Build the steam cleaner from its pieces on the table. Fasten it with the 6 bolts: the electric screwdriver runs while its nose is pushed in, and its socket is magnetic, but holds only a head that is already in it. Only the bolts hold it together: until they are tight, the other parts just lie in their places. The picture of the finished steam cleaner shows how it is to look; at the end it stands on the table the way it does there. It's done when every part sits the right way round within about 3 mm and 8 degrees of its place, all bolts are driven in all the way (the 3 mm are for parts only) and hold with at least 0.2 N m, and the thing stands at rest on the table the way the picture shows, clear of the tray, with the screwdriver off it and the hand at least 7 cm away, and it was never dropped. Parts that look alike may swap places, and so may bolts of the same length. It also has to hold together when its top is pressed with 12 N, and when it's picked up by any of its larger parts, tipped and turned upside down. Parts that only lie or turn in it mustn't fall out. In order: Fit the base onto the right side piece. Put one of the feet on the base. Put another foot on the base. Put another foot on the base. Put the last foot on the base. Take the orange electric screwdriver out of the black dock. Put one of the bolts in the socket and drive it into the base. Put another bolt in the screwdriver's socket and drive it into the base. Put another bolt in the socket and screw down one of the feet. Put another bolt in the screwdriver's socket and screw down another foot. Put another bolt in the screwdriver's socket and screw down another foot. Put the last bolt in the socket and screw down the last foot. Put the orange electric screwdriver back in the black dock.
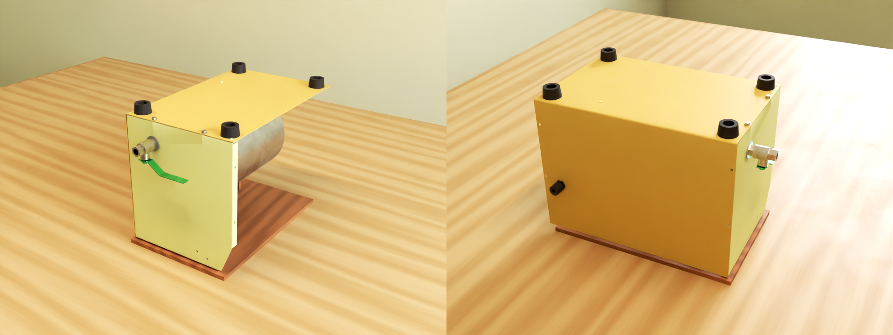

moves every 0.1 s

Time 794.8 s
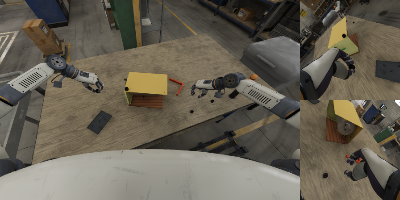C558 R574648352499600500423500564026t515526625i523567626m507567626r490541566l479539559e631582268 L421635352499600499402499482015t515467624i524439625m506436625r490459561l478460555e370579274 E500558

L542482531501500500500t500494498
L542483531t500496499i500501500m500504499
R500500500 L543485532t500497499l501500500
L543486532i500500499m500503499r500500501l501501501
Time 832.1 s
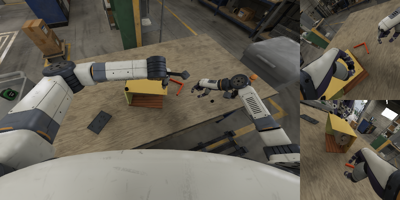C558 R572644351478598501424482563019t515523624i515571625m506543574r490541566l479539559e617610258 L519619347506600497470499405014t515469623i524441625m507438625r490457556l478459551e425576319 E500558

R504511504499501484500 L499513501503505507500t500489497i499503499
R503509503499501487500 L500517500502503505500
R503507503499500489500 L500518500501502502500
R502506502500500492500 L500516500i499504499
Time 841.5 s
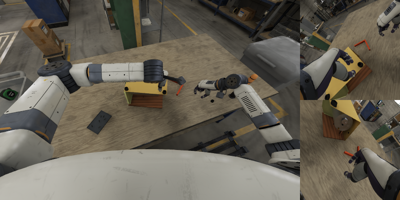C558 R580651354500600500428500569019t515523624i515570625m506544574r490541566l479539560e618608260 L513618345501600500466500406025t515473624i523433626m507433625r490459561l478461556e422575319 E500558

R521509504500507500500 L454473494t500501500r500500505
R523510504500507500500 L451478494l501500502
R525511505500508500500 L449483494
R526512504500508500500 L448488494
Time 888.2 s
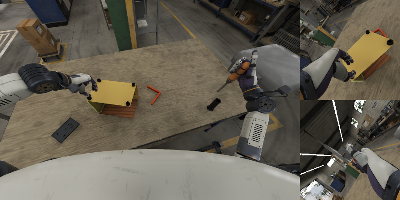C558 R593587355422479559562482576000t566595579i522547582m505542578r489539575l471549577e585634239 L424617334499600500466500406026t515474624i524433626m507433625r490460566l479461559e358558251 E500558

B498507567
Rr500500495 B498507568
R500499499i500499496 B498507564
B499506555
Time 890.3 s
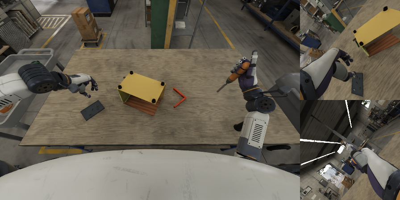C558 R593587355422479559562482576000t566595579i522546582m505542578r489539575l471549577e586634239 L425617334500600500466500406033t515480626i523423628m506441619r490460566l479461559e359558251 E500558

Lt500532499i494469498m500521458
Lt500527497i493476496m499511465
Lm501504478
Lm501500490
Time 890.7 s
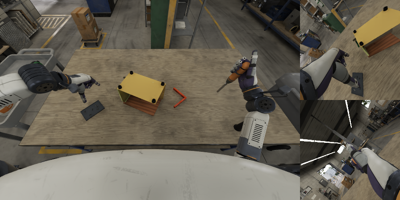C558 R593587355422479559562482576000t566595579i522546582m505542578r489539575l471549577e586634239 L425617334500600500466500406070t515511623i516396624m506457578r490460566l479461559e359558251 E500558

hold
hold
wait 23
L499503500500499500500t500485501i499509501
L497509499500495500500t500484499i499512501
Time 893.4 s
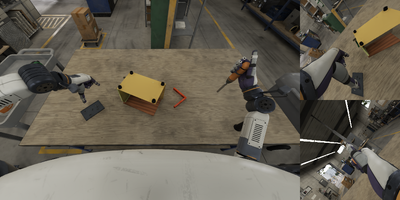C558 R593587355422479559562482576000t566595579i522546582m505542578r489539575l471549577e586634239 L424617334500600500466500406066t515509624i515399625m506457574r490460566l479461559e359558251 E500558

L494517499500491500500t500485496i500511500
L491524500500487500500t500489490
L490529501501485500500t501488485i500508489
L489532501501483501500t501489487i501512482
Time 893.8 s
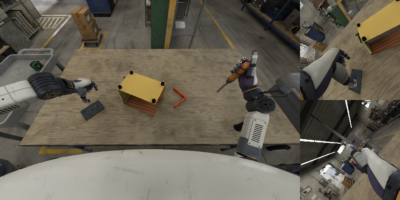C558 R593587355422479559562482576000t566595579i522546582m505542578r489539575l471549577e586634239 L422625334500600500482500402039t516488614i515413623m506457574r490460566l479461559e359559252 E500558

L488532500501482501500t501487492i501510484
L489530500501482500500i501509492
L489528500500482500500t501489499i501510498
L489527500500483500500i501512500
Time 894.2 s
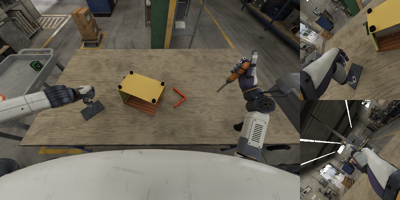C558 R593587355422479559562482576000t566595579i522546582m505542578r489539575l471549577e586634239 L417638334499600501507501400018t517475606i517428608m506457574r490460566l479461559e360564255 E500558

L488527501501482501500i502512500
L488527501501482501500i501505500
L489525501500482501500t500496500i500505500
L489523501500483500500t500502499i500505498m500500499r500500499
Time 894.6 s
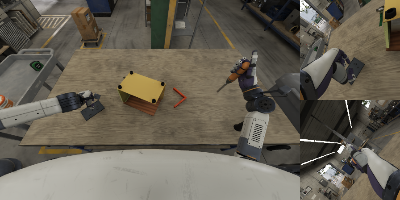C558 R593587355422479559562482576000t566595579i522546582m505542578r489539575l471549577e586634239 L413647335499600501528502404008t517470606i518437608m506457574r490460566l479461559e362569259 E500558

L489522502501483501500t501494496i502513494m500500497r500500497l500500498
L489522501501482501500t502485492i504518489m500500497e506512513
L489521500500482501500i503514492m500500497r500500497l500500497
L488519501500482500500t499505504i498490506m500500502r500500502l500500502
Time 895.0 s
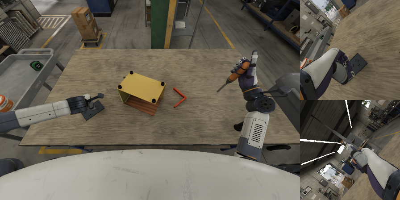C558 R593586355422479559562482576000t566595579i522546582m505542578r489539575l471549577e586634239 L408657335498600502553503415000t518461602i520449603m506457571r490460563l479461557e364574264 E500558

L489519500500482500500t499505502i498490505l500500502
L489518500501482500500t499505503
L489517501501483501500t500502502m500499502l500500501
L490516501500483501500
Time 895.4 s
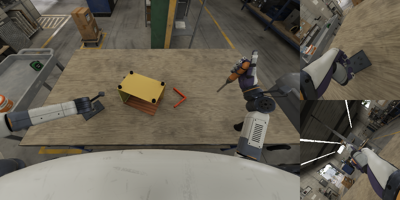C558 R593586355422479559562482576000t566595579i522546582m505542578r489539575l471549577e586634239 L403664336497600502572503431003t517466606i518440608m506457573r490460566l479461559e367579267 E500558

L490514502500482501500
L489513501500482500500
L489513500500482500500
L489512500501483501500
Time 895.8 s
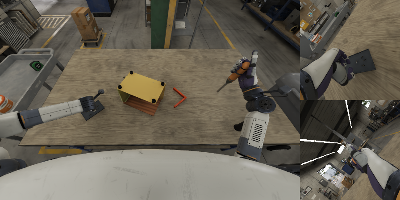C558 R593586355422479559562482576000t566595579i522546582m505542578r489539575l471549577e586634239 L399670336497600501587503451004t518467607i518439608m506456574r490460566l479461559e370584270 E500558

L490511500501483501500
L490509501500484500500
L491507502500486500500e506504508
L493506501500489500500
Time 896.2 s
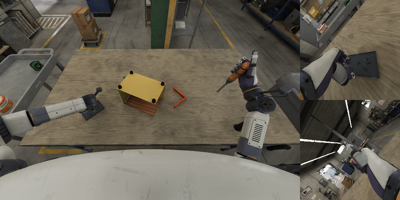C558 R593586355422479559562482576000t566595579i522546582m505542578r489539575l471549577e586634239 L395674336496600501596504471004t518467607i518439608m506456574r490460566l479461559e373588273 E500558

L494505501500491501500
L495504500500492500500
L497502500500495500500
hold
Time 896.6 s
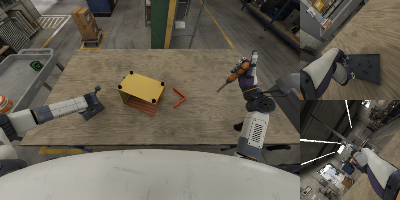C558 R593587355422479559562482576000t566595579i522546582m505542578r489539575l471549577e586634239 L394675337496600501598504481004t518467607i518439608m506456574r490460566l479461559e374589275 E500558

hold
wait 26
L500501501
L500506505500501500500
L500513510500503500500
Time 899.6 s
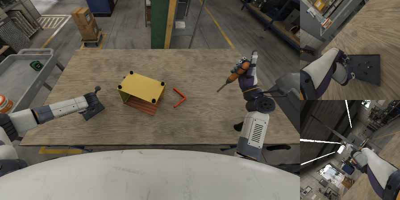C558 R593587355422479559562482576000t566595579i522546582m505542578r489539575l471549577e586634239 L393676338496600501598504481004t518467607i518439608m506456574r490460566l479461559e375590275 E500558

L500518511500504500500
L501519511501503500500
L500516507501502500500
L500512502
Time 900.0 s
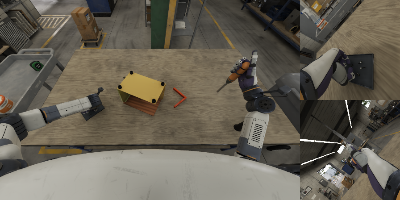C558 R593587355422479559562482576000t566595579i522546582m505542578r489539575l471549577e586634239 L394683342496600501597504477004t518467607i518439608m506456574r490460566l479461559e378593277 E500558

L500507499
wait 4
Lt500501500
hold
L500501500
L500502500t500501501
hold
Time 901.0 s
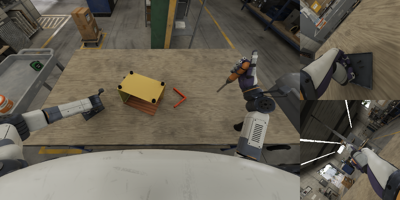C558 R593587355422479559562482576000t566595579i522546582m505542578r489539575l471549577e585634239 L393685342496600501597504477004t517466606i518439608m506456574r490460566l479461559e379594278 E500558

Lt500500501i500501500
Lt500497499i500503499m500500499r500499499l500500499
L499502500t501495498i501505498m500500497r500500497l500500497
L499502500t501494498i501505498
Lm500500497r500500497l501500497
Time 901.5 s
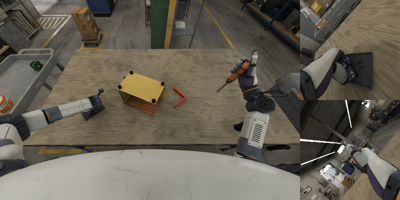C558 R593587355422479559562482576000t566595579i522546582m505542578r489539575l471549577e586634239 L393685342496600501597504477000t518462604i519443606m506456572r490460564l479461557e379594277 E500558

L500501500i500503499m500500497r500500497l501499498
L500502500t500498500m500500497l500499498
Li500503500m500500497r500500497l500500498
Lt500498500m500500497l500500498
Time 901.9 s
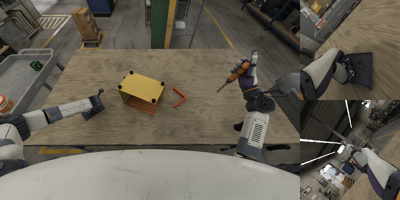C558 R593587355422479559562482576000t566595579i522546582m505542578r489539575l471549577e585634239 L393686342496600501597505477000t518460604i519445605m506456568r490460561l479460554e379595278 E500558

Lt500497500i500503500m500500497r500499497l500500498
Lt500497499i501504499m500500497l500499498
Lm500500497r500499498
Lt500496499m500499498r500499498l500499499
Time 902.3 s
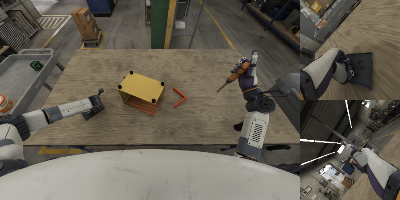C558 R593587355422479559562482576000t566595579i522546582m505542578r489539575l471549577e585634239 L393685342496600502597505477000t518459604i519446606m506456564r490459558l479459552e379595278 E500558

hold
Lm500499499r500499499l500499499
Lr500498499
hold
Le510536471
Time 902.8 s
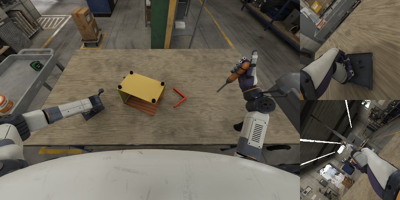C558 R593587355422479559562482576000t566595579i522546582m505542578r489539575l471549577e585634239 L393685342496600502597505477000t518459605i520446606m506455563r490457556l479458551e379595278 E500558

hold
L497502497t500498499i500503499
L496500497
L499497499
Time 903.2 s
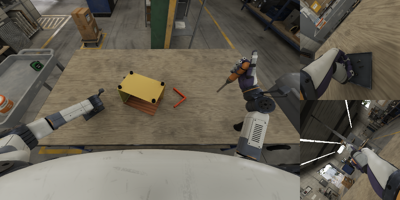C558 R593587355422479559562482576000t566595579i522546582m505542578r489539575l471549577e585634239 L394685342496600501597504477000t518459605i519446607m506455562r490457556l479458551e381603270 E500558

L499494500i500504498
L499489498i500503499m500500501r500500501l500500501
L499485495r500501501
L499481490t501497498i501504498
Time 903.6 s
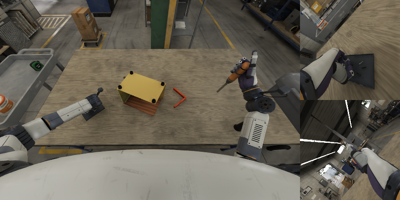C558 R593587355422479559562482576000t566595579i522546582m505542578r489539575l471549577e585634239 L393682341496600501597505477000t518459605i519446607m506455563r490457557l478458551e379602269 E500558

L498479487
L497483489t501496498r500499499
hold
Lm500500499l500500499
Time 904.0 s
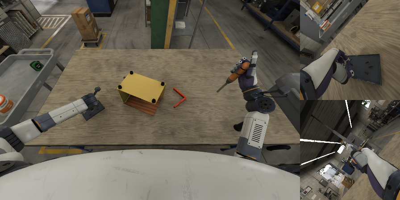C558 R594587355422479559562482576000t566595579i522546582m505542578r489539575l471549577e586634239 L393675337496600502597505477000t518459605i519447607m506455563r490457556l478458551e376598266 E500558

L500500500
hold
hold
hold
hold
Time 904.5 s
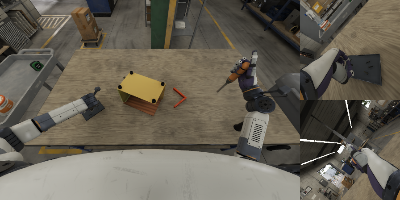C558 R593587355422479559562482576000t566595579i522546582m505542578r489539575l471549577e586634239 L393675337496600501597504477000t518459605i519447607m506455562r490457556l478458551e376598266 E500558

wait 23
Lt501496499
hold
hold
R496493501500499500500 L502497501500501498500
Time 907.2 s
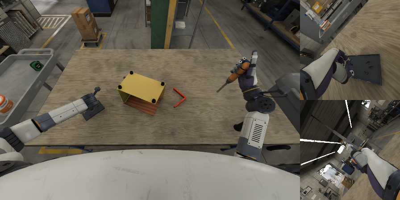C558 R593587355422479559562482576000t566595579i522546582m505542578r489539575l471549577e586634239 L393675337496600501597504477000t518459606i519446607m506455562r490457556l478458551e376598266 E500558

R490484502500498502500 L505493502500503495500
R483473504500497503500 L508488504501506492500
R478465505499496505500 L511484506502508489500
R474460506499495506500 L512482507502509487500
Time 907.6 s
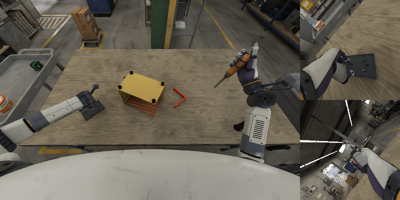C558 R586575357421475555559486579000t566595579i522546582m505542578r489539575l471549577e590632240 L397670339508600503595493469000t518459606i519446607m506455562r490457556l478458551e373595264 E500558

R472458507500494506500i500499496 L513481508502509486500
R471457508500494507500 L513481508502510486500
R470456508500493507500 L513480507502510485500
R469458508499493508500e495498537 L513480507502510485500
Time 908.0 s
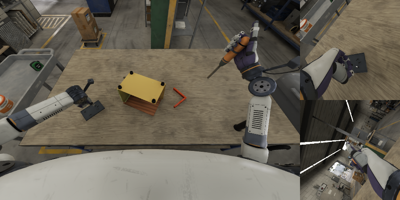C558 R575558360419467548553492584000t566595579i522546582m505542578r489539575l471549577e597628249 L403662342527596503587477456000t518459606i519446607m506455562r490457556l478458551e369589261 E500558

R467460509499493508500 L513480507502510485500
R465463510499493508500 L513481508502510486500
R463465510500493508500m500500494 L513482508502509486500
R462468511500492509500 L514482508502509485500
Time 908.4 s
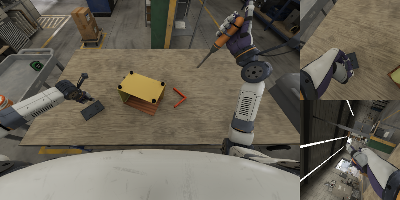C558 R561543363419457540545498589000t566595579i522546581m505542578r489539575l471549577e589628266 L410655345546589500574462445000t518459606i519446607m506455562r490457556l478458551e366584259 E500558

R460470511499491510500 L513481507502509485500e495488499
R457472512499491511500i500499496 L512480508502510486500
R454475512499491511500e468493530 L512481507502510486500
R452482513500490511500r500500495e482491522 L513482508502510486500
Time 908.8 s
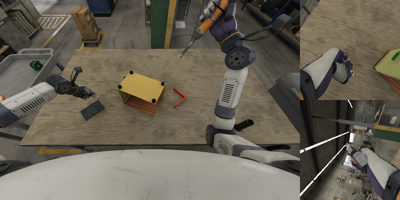C558 R544533368422445530533505594000t566595579i522546581m505542578r489539575l471549577e575626280 L415647348562578495557451434000t519459606i519446607m506455562r490457556l478458551e365580259 E500558

R451488514500490512500e488492517 L513482508502509485500
R450497514499490512500 L515482508502509485500
R449501513499490512500i500499496 L514481508502509486500
R447510512499489512500 L514482508502510486500
